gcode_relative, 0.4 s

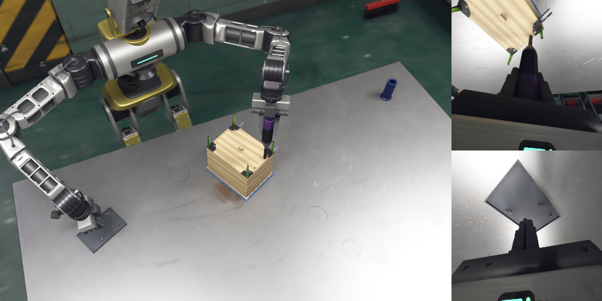R 418 -378 818, 2 22 -97, -97 22 3, 2. L 537 206 1068, 25 -19 -95, 62 78 1, 34. Base. Camera 1176 -326 2148, -49 29 -82, 52 85 -1

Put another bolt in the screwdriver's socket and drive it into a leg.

T1 G91 G1 X3.1 Y24.4 Z8.1 A4.7 B-4.8 C14.3 S0.3
T2 G91 G1 X0.0 Y0.0 Z0.0 A0.0 B0.0 C0.0 S23.6
